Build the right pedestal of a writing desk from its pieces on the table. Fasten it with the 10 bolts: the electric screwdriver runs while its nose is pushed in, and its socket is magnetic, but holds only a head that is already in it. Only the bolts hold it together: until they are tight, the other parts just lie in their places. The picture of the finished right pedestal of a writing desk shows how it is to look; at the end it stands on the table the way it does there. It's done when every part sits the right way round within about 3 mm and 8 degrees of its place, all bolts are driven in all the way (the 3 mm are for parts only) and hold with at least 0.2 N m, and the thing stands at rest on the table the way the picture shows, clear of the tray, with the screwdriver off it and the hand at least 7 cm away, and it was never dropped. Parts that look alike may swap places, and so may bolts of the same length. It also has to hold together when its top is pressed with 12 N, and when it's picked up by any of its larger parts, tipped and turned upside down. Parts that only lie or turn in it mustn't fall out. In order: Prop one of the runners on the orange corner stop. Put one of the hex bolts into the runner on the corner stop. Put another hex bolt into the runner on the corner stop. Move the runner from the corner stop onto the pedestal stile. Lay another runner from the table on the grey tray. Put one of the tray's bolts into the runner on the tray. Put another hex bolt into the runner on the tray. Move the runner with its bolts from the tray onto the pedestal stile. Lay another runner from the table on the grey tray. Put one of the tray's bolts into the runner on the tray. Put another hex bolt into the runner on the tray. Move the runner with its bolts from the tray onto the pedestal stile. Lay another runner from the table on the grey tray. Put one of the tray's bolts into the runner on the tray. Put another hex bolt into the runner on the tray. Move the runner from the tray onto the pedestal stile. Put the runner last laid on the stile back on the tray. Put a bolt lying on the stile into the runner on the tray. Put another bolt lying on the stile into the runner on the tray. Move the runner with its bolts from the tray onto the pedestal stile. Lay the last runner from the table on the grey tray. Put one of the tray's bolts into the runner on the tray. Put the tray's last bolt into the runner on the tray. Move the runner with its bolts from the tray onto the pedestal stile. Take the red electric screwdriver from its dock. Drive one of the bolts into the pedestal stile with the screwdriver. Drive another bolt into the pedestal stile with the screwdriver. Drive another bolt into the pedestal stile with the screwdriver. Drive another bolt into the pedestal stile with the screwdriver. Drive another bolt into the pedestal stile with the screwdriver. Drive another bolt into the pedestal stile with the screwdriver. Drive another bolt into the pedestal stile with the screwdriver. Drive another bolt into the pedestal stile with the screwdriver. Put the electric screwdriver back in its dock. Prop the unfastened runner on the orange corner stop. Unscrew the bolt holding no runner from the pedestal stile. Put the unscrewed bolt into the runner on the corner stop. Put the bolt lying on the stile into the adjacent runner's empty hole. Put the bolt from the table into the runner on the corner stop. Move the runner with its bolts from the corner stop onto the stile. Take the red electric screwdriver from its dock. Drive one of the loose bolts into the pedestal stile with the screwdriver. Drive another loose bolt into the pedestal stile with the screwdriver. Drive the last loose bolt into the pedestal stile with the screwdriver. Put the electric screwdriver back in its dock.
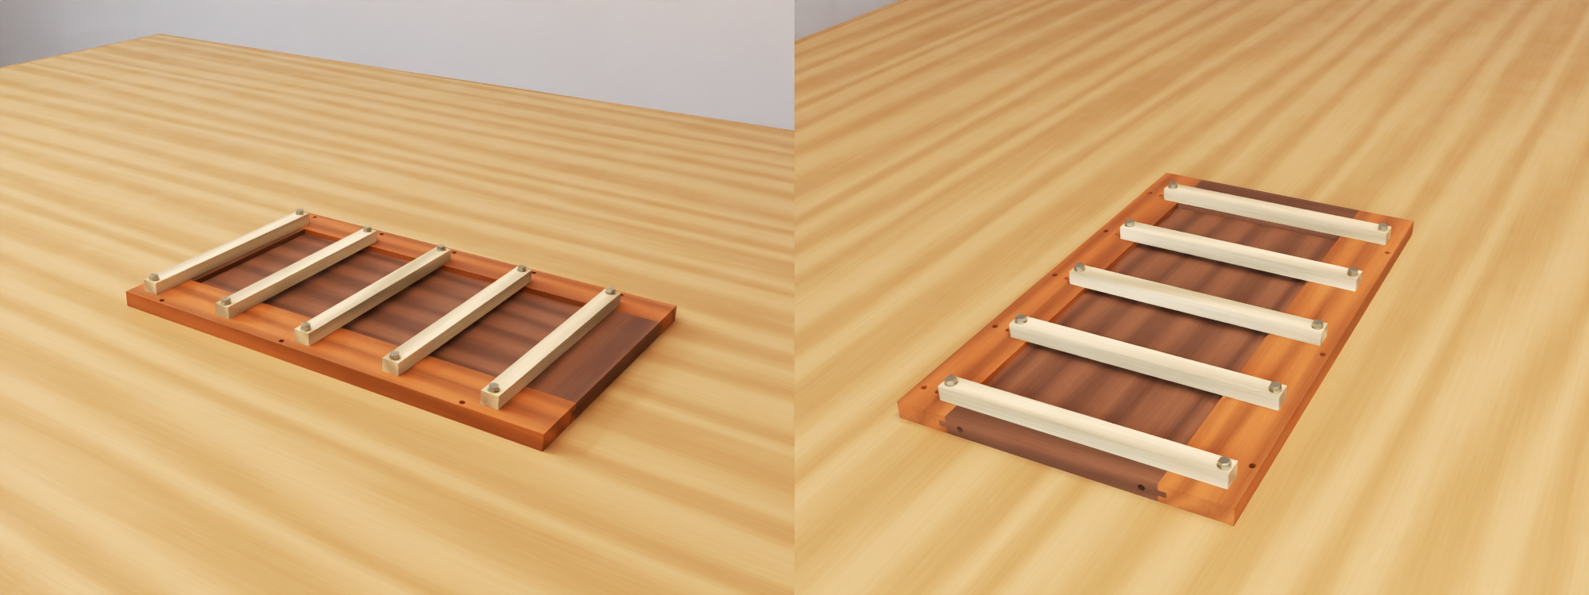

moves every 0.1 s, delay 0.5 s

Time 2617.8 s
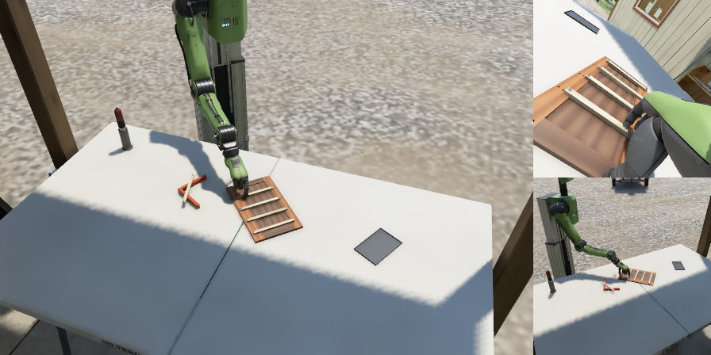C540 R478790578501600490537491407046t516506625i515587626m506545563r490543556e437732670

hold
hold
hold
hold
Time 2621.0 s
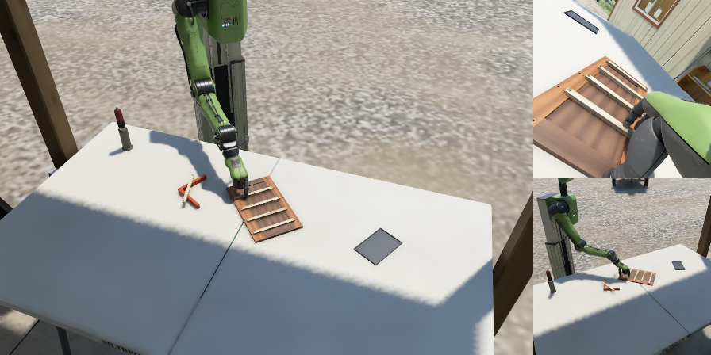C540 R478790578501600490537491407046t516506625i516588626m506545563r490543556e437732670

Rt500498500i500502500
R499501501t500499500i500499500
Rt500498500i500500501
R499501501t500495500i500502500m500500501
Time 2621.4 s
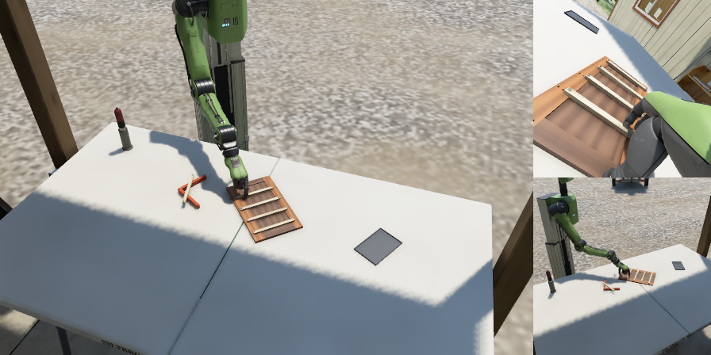C540 R478790578501600490537490407046t516506625i515588626m506545563r490543556e436732670

R499500500t500487500i500512499m500499505r500498504
R499496500t500483498i500512498m500499506r500497506
R499491500t500484496m500500506r500498508
R500485499t499495498m500500506
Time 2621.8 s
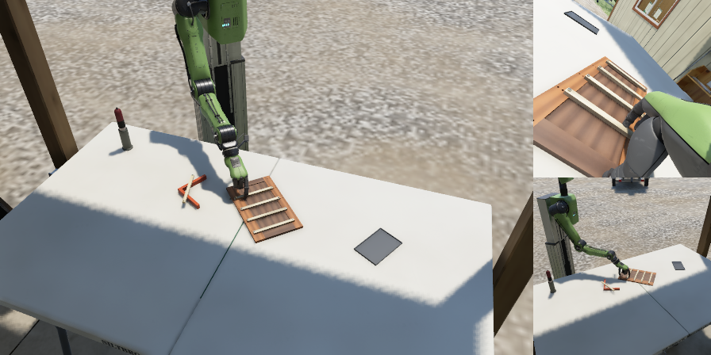C540 R478790578501599490537490407048t516505625i515591626m506545563r490543556e436732671

R500482500t499500500m500500505r500500504
R501482500t500503502
R501489500t500502501m500500502
R500496500
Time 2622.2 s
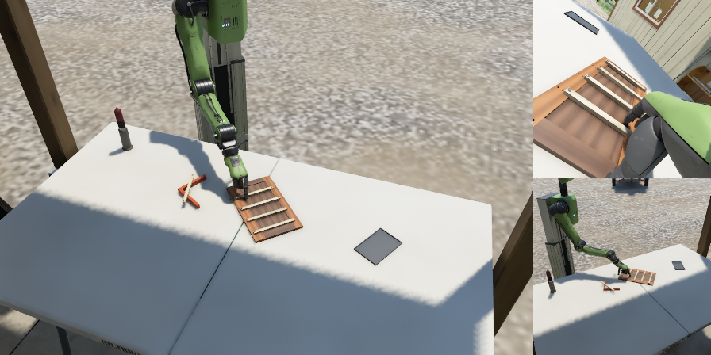C540 R477788578501599490537490408069t516489623i515601625m506544569r490540562e436732671

hold
R500500500
hold
hold
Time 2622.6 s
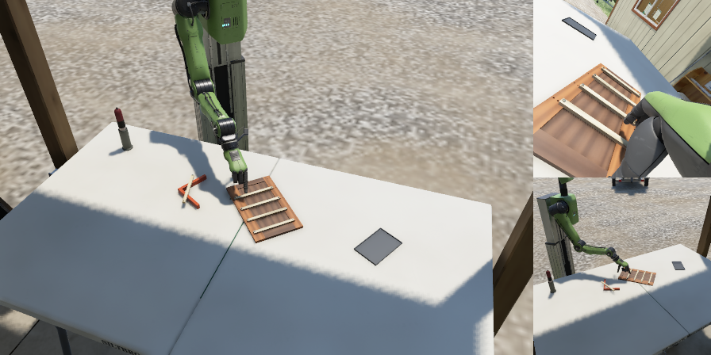C540 R477782578501599490537490408068t515488623i515599626m506544574r490540566e436733672

hold
hold
hold
hold
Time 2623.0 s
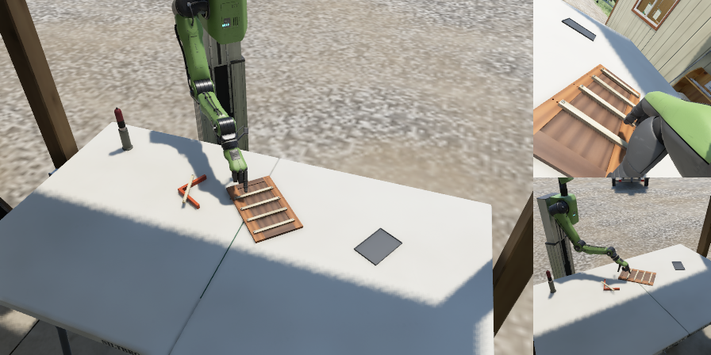C540 R477781578501599490537490408067t515490624i515599626m506544574r490540566e436733672

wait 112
Rt500505501i499500500
Rt502526500i499489502
Rt504547484i500468503
Rt506546462i502456500
Rt504528458
Rt502508474
Rt500500490i501491498
Rt500500496
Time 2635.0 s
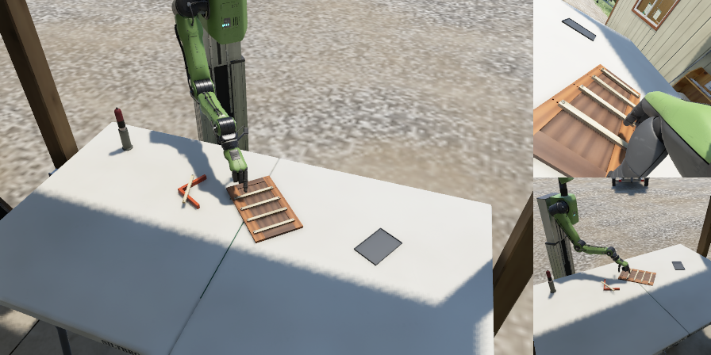C540 R477781578501599490537490408047t516506625i515592627m506544574r490540566e436733672

hold
hold
hold
R499500500
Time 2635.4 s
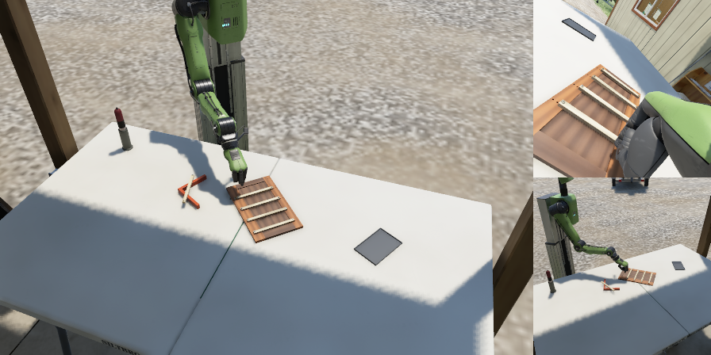C540 R478781578501599490537490408000t521544582i517549625m506544574r490540566e436733672

R494500500501502500500
R487499500501503501500
R478499500502505501500
R471499499502507502500
R470504499503507502500
R474510499503507502500
R483513499502505501500
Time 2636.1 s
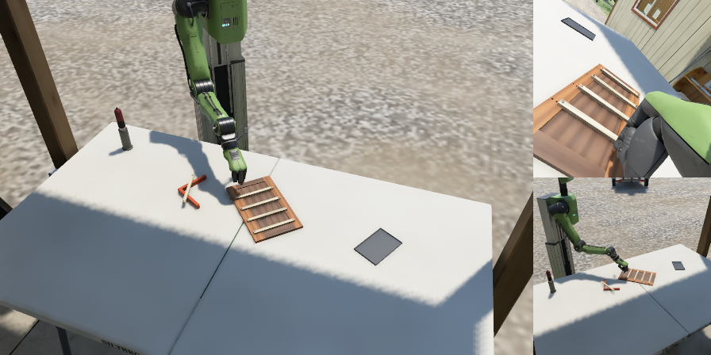C540 R476781578501600491535491407000t521544580i517548624m506544574r490540566e434733672

R492513499501502500500
R497509500
hold
hold
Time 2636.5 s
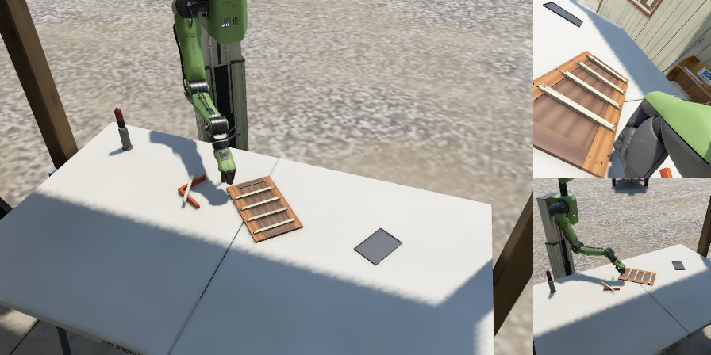C540 R464782578498600494526495404000t521544580i517548624m506544574r490540566e428734671

hold
hold
hold
hold
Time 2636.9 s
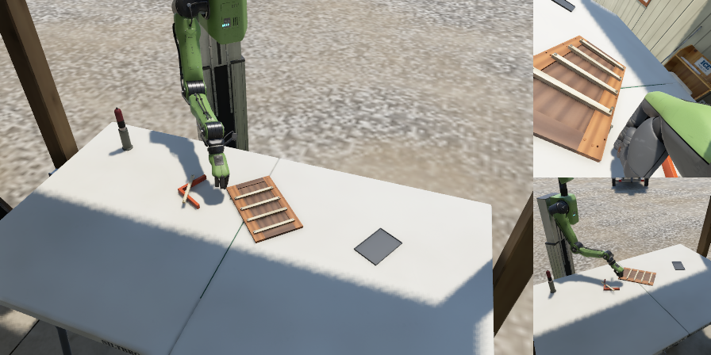C540 R460787578497600496523497403000t521544580i517548624m506544574r490540566e427734671

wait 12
R500501500
R500503500
R501505501
R501505501
R501506501
R501506501
R501505501
R501505500
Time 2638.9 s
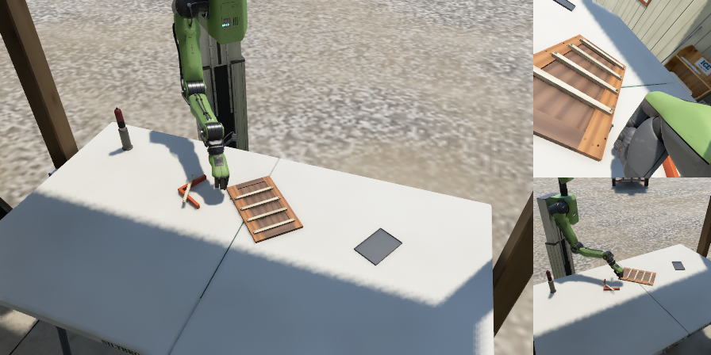C540 R460788578497600496523497403000t521544580i517548624m506544574r490540566e427734671

R500506500
R500504500
R500502500500500500500
hold
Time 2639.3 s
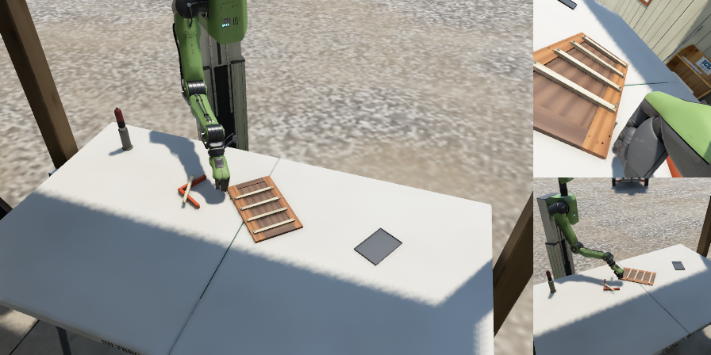C540 R461790579497600496523497403000t521544580i517548624m506544574r490540566e427734671

hold
hold
hold
R501500501
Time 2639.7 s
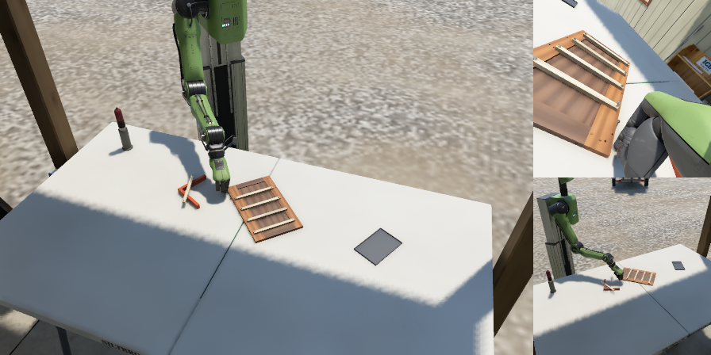C540 R461792579498600496524497403000t521544580i517548624m506544574r490540566e428734671

R503500502501499500500
R506500503
R507499503500498500500
R508499504
R508500504500498499500
R509500504
R509500504500498499500
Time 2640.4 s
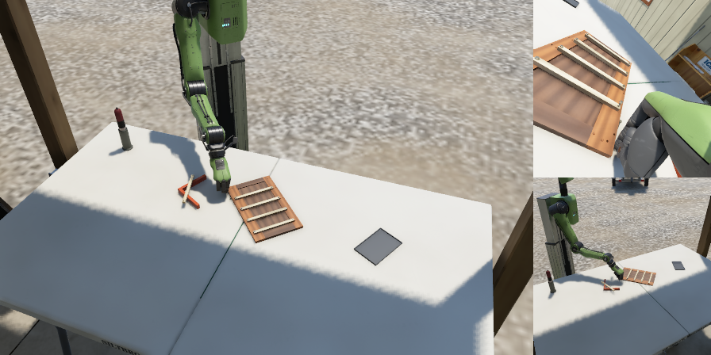C540 R462793579498600497524497403000t521544580i517548624m506544574r490540566e428734671

R509500504
R509499504501498500500i500499500
R509499505501498500500
R509500504
